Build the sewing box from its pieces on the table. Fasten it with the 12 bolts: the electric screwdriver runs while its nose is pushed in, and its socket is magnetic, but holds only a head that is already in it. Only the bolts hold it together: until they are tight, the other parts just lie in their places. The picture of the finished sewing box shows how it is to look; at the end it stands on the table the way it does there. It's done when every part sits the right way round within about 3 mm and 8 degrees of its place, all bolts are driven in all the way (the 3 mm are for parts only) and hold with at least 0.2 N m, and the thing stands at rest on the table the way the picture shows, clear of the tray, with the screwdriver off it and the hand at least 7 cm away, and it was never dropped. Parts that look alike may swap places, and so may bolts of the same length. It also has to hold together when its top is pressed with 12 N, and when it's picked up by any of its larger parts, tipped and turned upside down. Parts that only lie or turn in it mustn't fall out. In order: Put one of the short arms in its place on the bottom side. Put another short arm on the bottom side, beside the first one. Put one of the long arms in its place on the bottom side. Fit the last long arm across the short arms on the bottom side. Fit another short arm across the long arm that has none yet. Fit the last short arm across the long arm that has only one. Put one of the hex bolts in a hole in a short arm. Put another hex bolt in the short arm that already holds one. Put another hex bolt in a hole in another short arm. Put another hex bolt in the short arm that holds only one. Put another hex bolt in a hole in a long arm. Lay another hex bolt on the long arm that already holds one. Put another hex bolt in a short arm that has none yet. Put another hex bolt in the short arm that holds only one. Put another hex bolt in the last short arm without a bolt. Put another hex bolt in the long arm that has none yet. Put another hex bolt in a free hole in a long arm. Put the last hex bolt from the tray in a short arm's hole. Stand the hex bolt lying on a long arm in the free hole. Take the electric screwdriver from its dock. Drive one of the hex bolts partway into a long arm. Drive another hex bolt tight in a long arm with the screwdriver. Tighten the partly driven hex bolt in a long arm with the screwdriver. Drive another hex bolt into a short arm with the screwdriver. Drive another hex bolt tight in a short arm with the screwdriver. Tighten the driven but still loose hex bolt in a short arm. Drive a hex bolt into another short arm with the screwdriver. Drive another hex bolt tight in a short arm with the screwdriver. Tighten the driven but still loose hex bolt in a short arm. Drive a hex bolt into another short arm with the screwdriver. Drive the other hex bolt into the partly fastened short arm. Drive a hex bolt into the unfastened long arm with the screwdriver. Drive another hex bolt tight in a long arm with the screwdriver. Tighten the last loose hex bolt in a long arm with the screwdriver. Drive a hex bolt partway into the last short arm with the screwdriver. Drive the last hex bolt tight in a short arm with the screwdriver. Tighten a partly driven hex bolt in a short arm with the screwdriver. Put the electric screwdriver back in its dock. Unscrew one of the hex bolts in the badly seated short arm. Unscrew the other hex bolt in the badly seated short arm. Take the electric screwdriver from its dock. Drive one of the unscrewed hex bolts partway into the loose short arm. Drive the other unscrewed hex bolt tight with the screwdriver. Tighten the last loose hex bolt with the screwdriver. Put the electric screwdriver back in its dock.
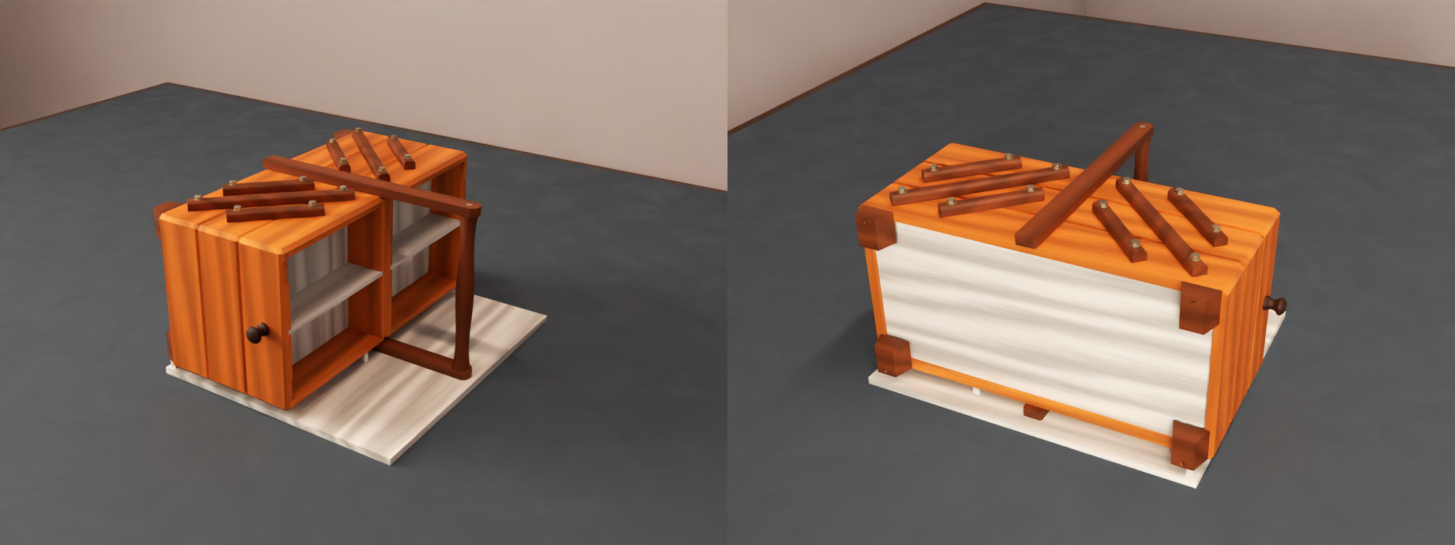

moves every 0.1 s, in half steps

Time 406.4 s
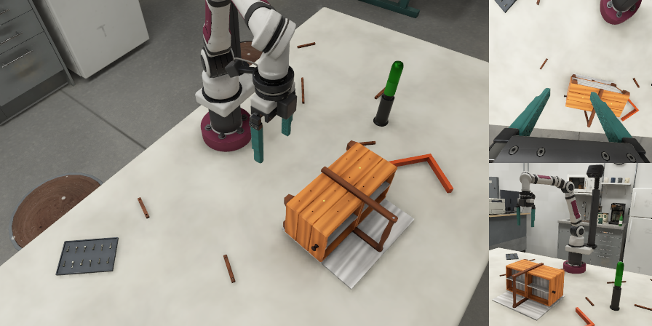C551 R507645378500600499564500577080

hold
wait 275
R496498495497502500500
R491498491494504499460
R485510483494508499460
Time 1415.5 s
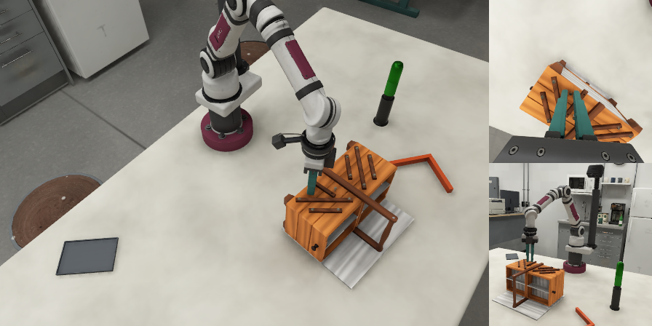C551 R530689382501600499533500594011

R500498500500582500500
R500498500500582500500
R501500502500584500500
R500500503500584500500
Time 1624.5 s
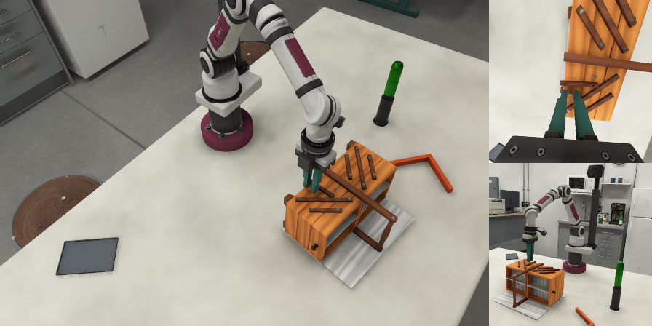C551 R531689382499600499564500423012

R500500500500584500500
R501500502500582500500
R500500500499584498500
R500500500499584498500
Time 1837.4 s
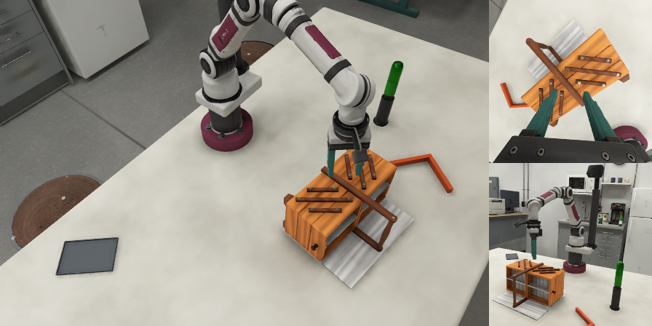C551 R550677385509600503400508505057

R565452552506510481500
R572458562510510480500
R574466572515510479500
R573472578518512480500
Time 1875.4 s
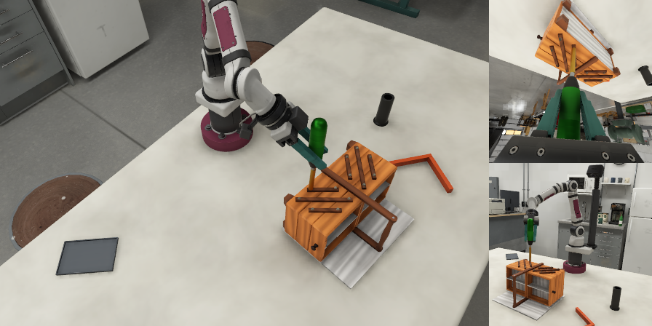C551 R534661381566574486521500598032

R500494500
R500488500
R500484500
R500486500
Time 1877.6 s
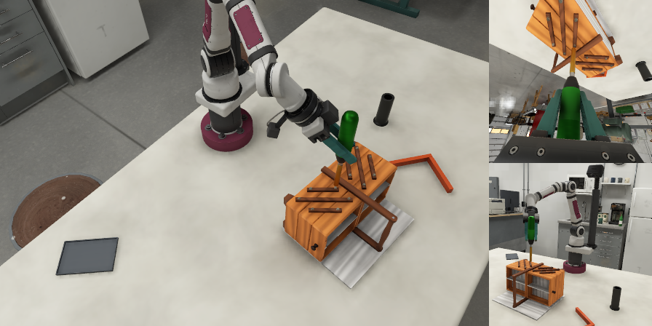C551 R549656381567574493511500599032

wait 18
R500502500
R501510502
R501514502
R500512500
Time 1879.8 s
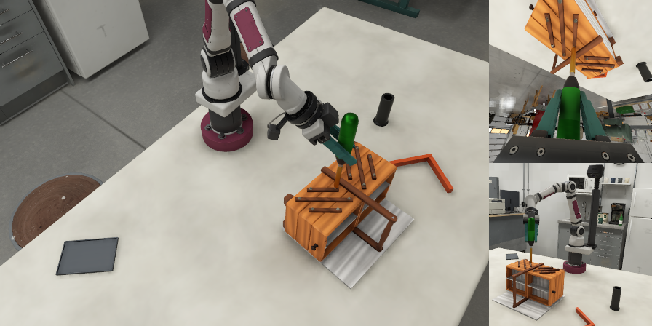C551 R549658381567574492511500599032

R500508500
R500506500
R498506501
R497508500
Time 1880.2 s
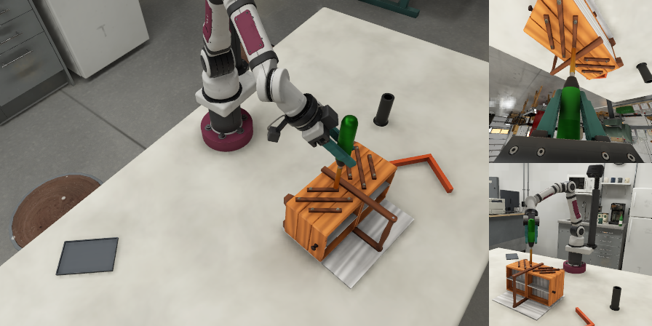C551 R549659381567574493511500599032

R499510498
R502510499501500502500
R503510500
hold
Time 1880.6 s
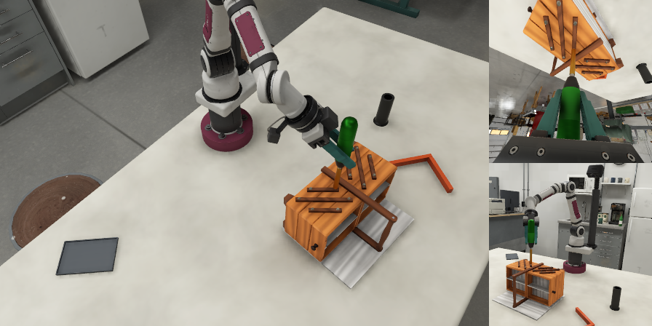C551 R549660381566575493511500599032

hold
hold
hold
R500506500
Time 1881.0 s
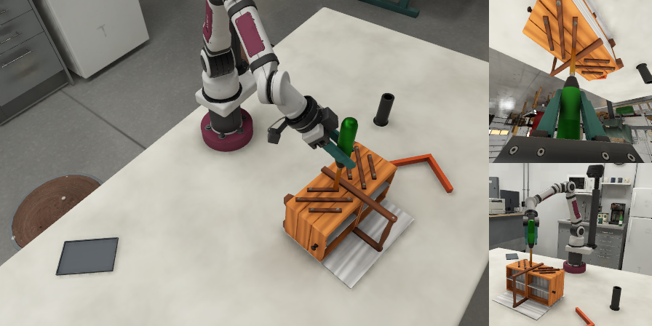C551 R549661381566575493511500599032

hold
hold
hold
hold
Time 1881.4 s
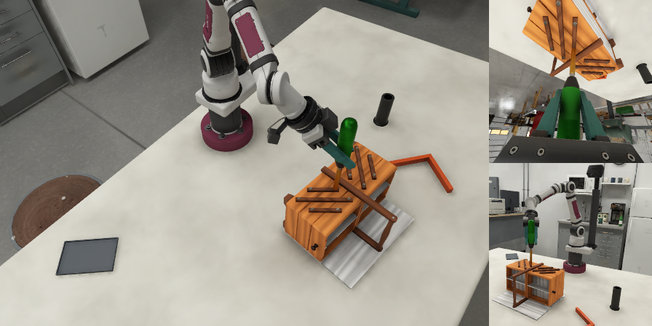C551 R549661381566574493511500599032

hold
R499506498
hold
hold
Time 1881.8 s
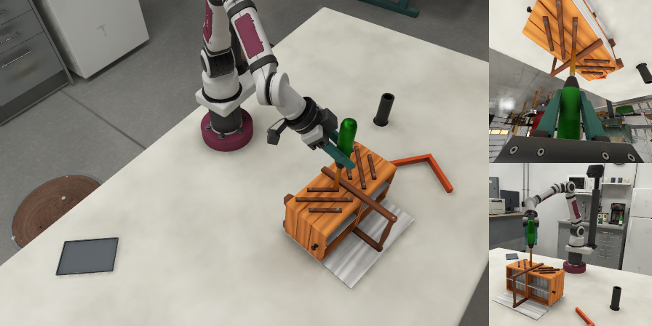C551 R549661381567574493511499599032

R500506500
hold
hold
hold
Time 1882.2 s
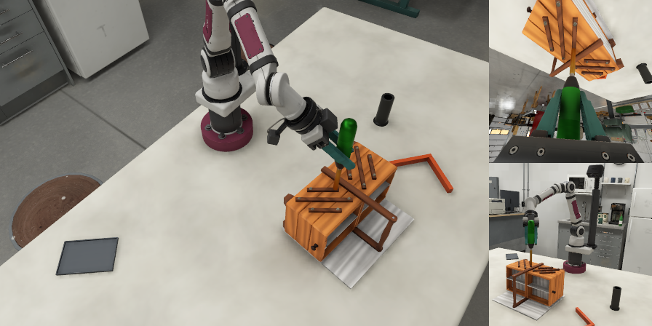C551 R549661381567574493511499599032

hold
hold
hold
hold
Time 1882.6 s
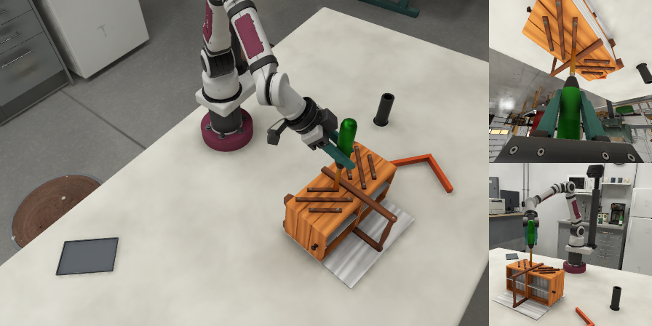C551 R549661381567574493511499599032

R500504500
hold
hold
hold
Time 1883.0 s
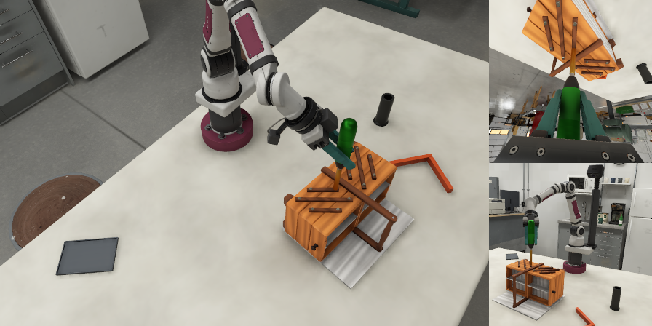C551 R549661381567574493511500599032

hold
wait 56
R500498500
R497492500
R497486500
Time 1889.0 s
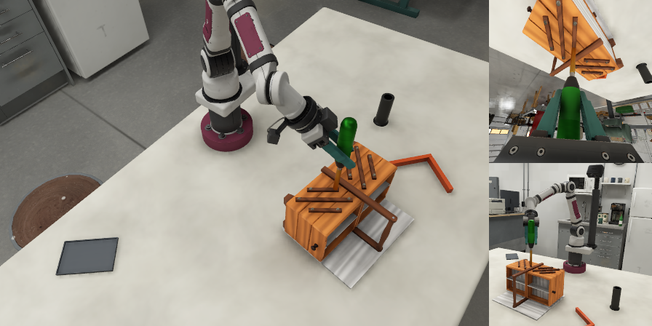C551 R549661381567574493511500599032

R500476500
R500472500
R500476500
R498482501
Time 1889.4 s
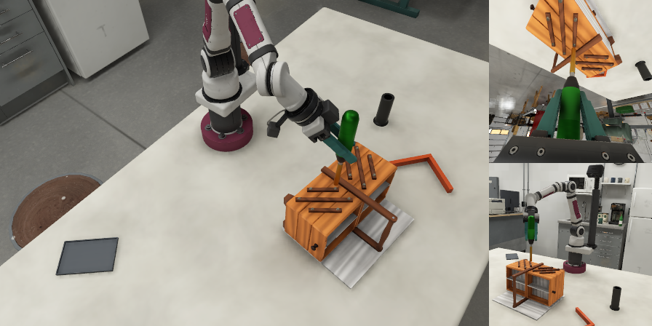C551 R549655381566574493511500599032

R500486500
R500492500
hold
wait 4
R500496500
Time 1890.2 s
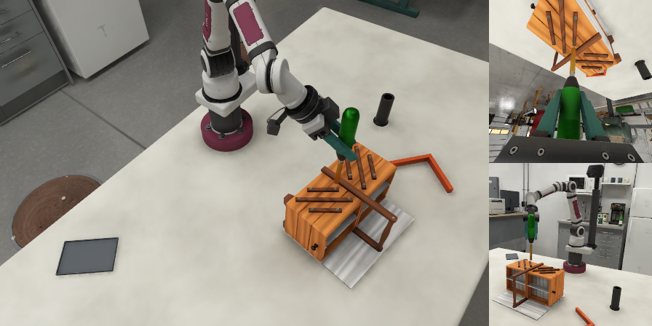C551 R549654381566574493511500599032

R500494500
R504486502499498498500
R509478506496498498500
R523470515495494496500
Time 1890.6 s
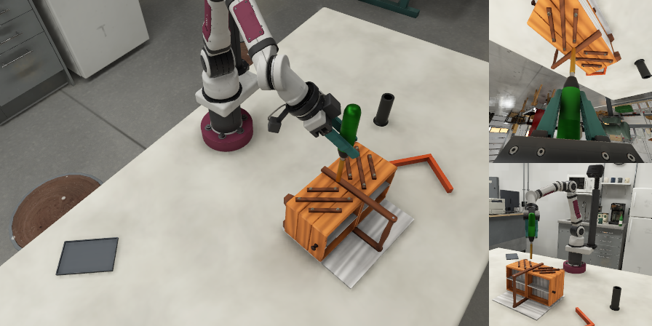C551 R550652382567574492510501599032

R539466526493488497500
R555468539492480496500
R567476548492476496500
R573484561494474495500
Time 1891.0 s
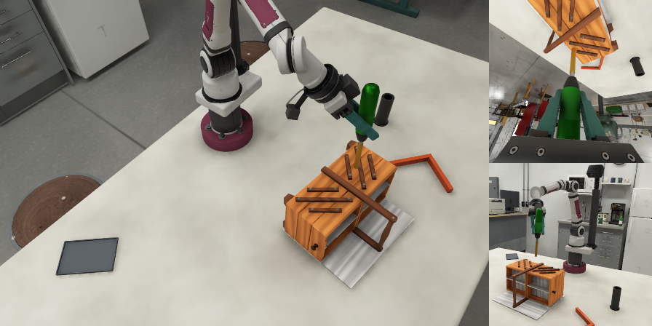C551 R561646389569572497498507600032

R573490573496472495500
R570496580498472497500
R570502583499472498500
R564504585500472497500
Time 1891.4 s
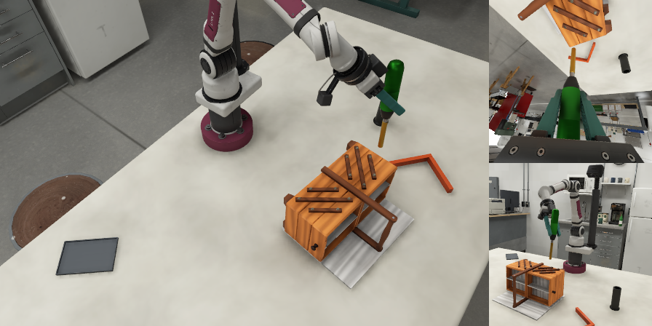C551 R576645405570571509478510597032

R558506587502472499500
R553508587502474499500
R553510590502474499500
R548512591502472499500
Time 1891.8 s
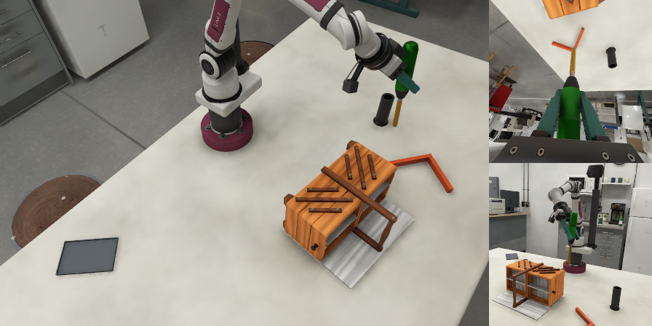C551 R589647424567571522459509591032

R543514590500474500500
R538518591501474502500
R536522595503474500500
R530526597503474500500
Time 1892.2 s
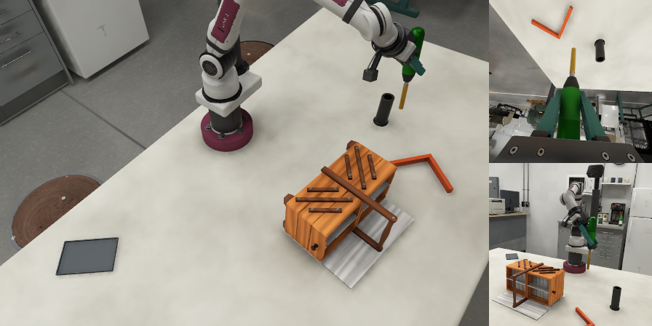C551 R597651444560572535443509581032

R524528598502474503500
R520528596502476503500
R515530593504476505500
R509538585504478505500
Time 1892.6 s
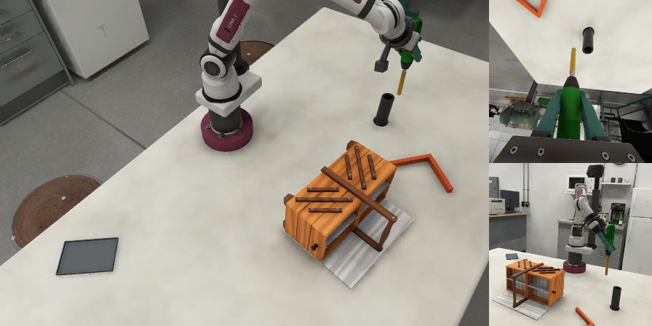C551 R602657462553572545430507571032

R505546575503480508500
R502550558503486508500
R501546539502490506500
R500536520
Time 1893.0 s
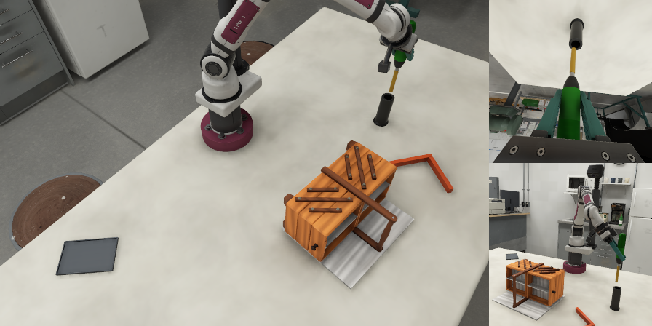C551 R603667476543574552422501562032

R500524507501498502500
R500514503
hold
hold
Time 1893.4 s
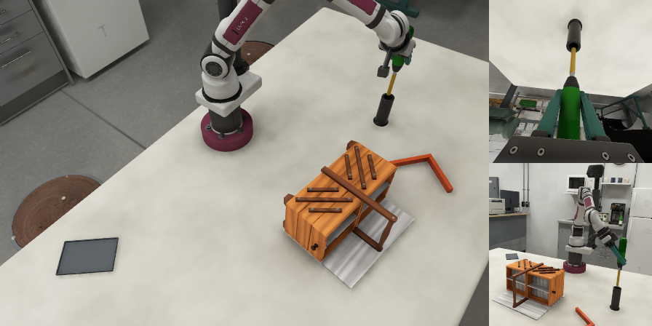C551 R603671478541574553421500561032

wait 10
R500502500
R502508499
R503518500
R504532499
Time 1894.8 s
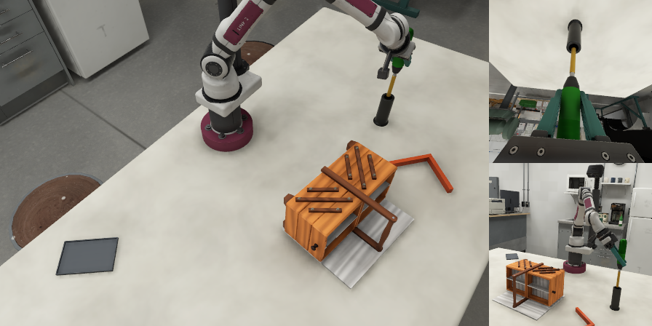C551 R603674478541574553421500561032

R503546500
R500554500
R497558500
R500560497
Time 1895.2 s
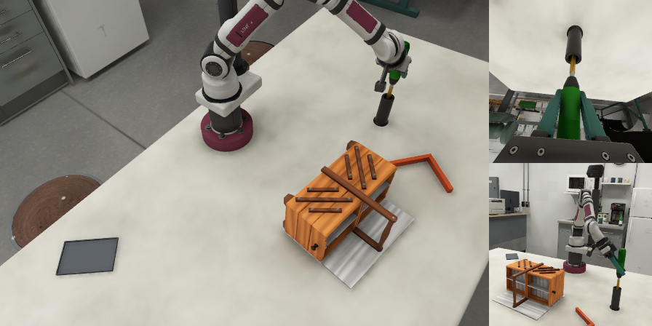C551 R604685479541574553420500561032

R502558496
R500548500
R498534501
R498522501
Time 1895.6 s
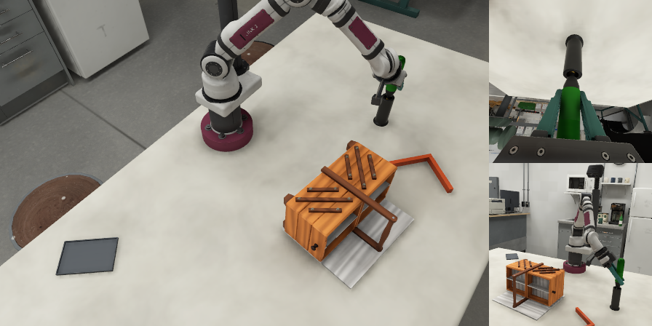C551 R604696479541574553420500561032

R498518501
R500514500
R502508499
hold
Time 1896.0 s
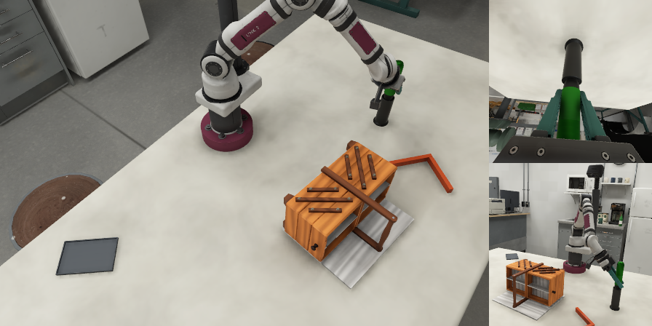C551 R604699478540574553420500561032

hold
R500500500
hold
R501502502500500500528
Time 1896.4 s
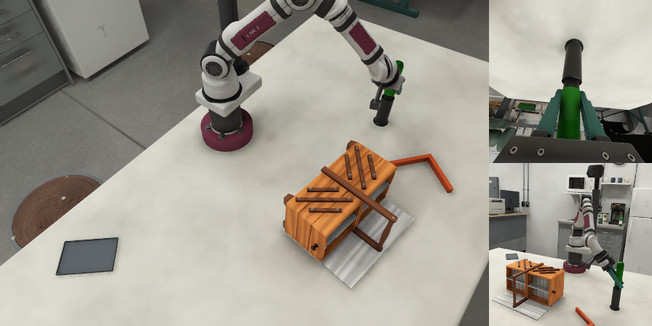C551 R604699478541574553420500561032

hold
hold
hold
hold
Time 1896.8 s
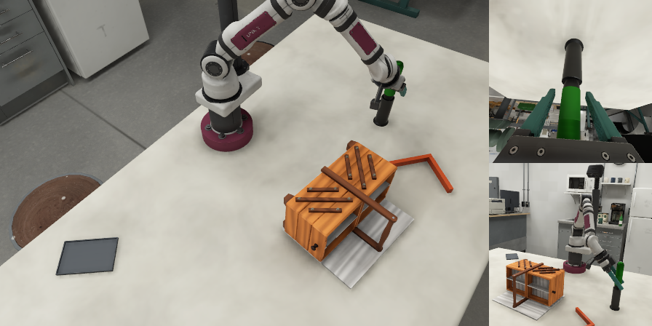C551 R604699479541574553420500561060

hold
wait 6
R499496498
R496490495
R494484492
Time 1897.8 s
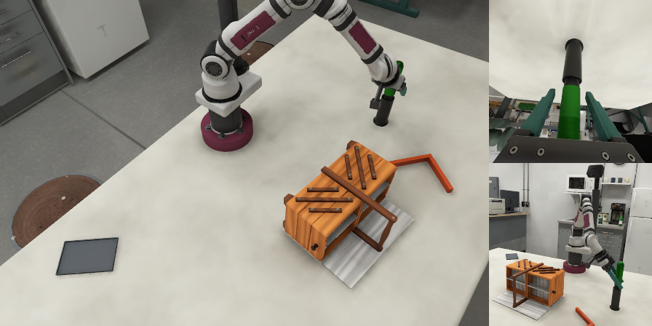C551 R603698478541574553421500561060

R492474489
R488464484
R485456479
R482452478
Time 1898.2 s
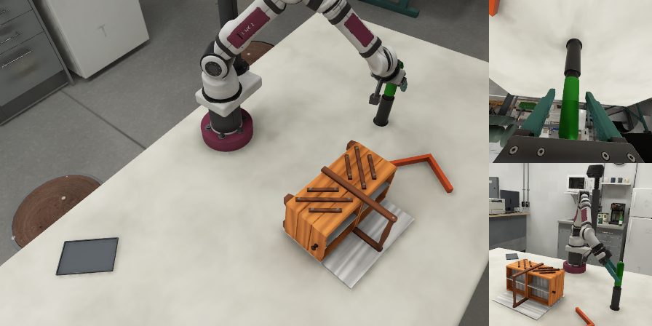C551 R601690474541574553421500561060

R482448478
R483446480
R482448481
R484452482
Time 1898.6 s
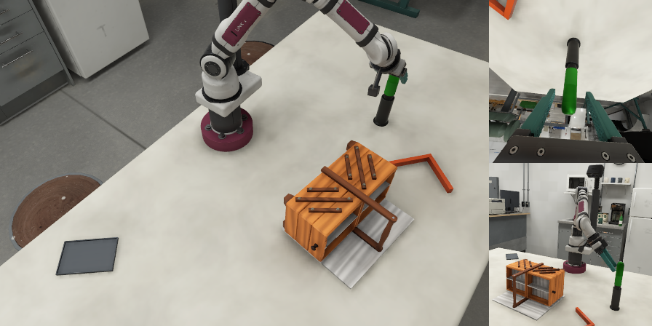C551 R597679470541574553421500561060

R488456484
R491462487
R493472487
R496484491
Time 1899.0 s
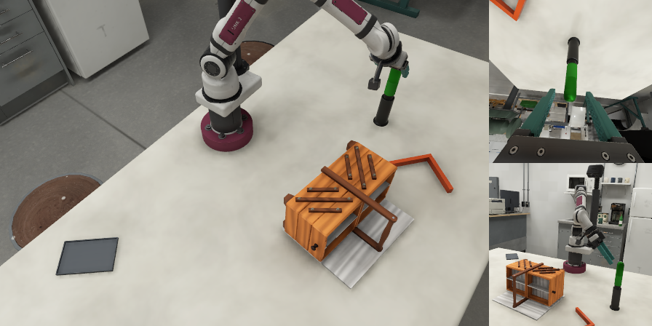C551 R595671467541574553421500561060

hold
hold
hold
hold
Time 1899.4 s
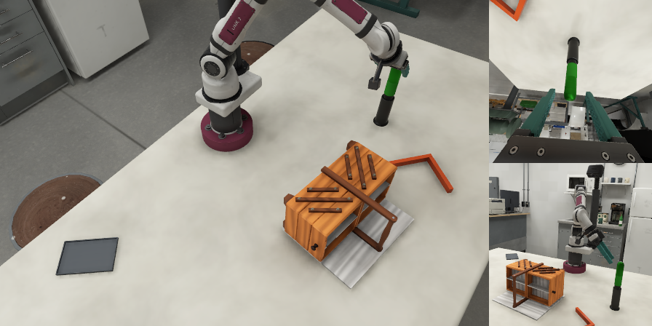C551 R595671466541574553421500561060

hold
hold
hold
hold
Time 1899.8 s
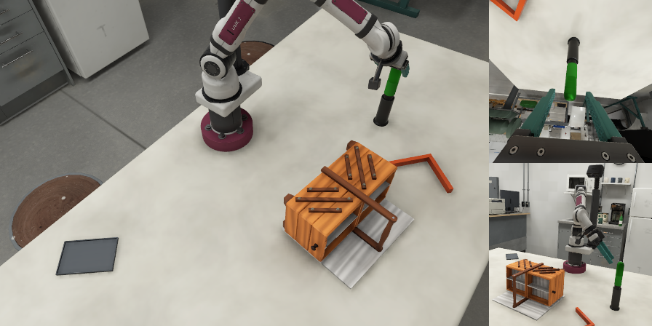C551 R595671466541574553421500561060

done
